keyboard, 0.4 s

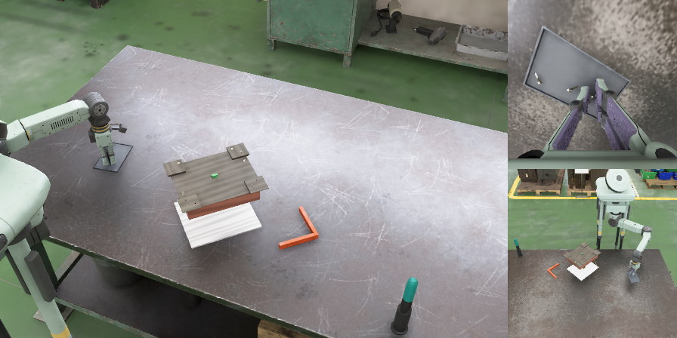R -547 1428 1566, 0 100 0, 28 0 -96, 10. Base. Camera 1448, -1 69 73, 100 1 0

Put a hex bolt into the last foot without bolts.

> a1 f1 x5
